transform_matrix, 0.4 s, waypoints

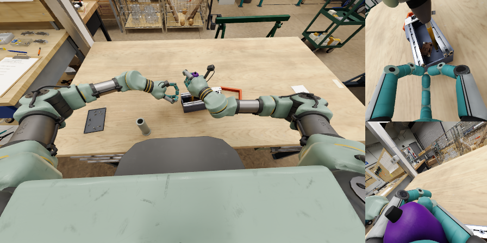R 571 -34 192, 86 50 -3, 20 -39 -90, 12, tips 0 3 135, -13 -8 57, 19 -13 85. L 537 3 69, 10 -81 -58, -98 -17 7, 8, tips 0 12 133, 10 -6 133, -10 -6 132. Base. Camera 93 -3 579, 49 -2 -87, -5 -100 0
right matrix: 0.462 0.202 0.864 0.571 -0.769 -0.394 0.503 -0.034 0.442 -0.897 -0.026 0.192; gripper: 0.012; thumb: 0.000 0.003 0.135; index: -0.013 -0.008 0.057; middle: 0.019 -0.013 0.085
left matrix: 0.159 -0.982 0.100 0.537 -0.567 -0.174 -0.805 0.003 0.808 0.071 -0.585 0.069; gripper: 0.008; thumb: 0.000 0.012 0.133; index: 0.010 -0.006 0.133; middle: -0.010 -0.006 0.132
base: 0.000 0.000 0.000

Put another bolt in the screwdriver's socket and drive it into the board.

right matrix: 0.465 0.194 0.864 0.570 -0.768 -0.398 0.503 -0.035 0.441 -0.897 -0.036 0.191; gripper: 0.000; thumb: 0.000 0.007 0.134; index: 0.015 0.013 0.020; middle: -0.021 0.000 0.022
left matrix: 0.158 -0.982 0.100 0.537 -0.568 -0.174 -0.805 0.003 0.808 0.071 -0.585 0.069; gripper: 0.007; thumb: 0.000 0.011 0.133; index: 0.010 -0.005 0.133
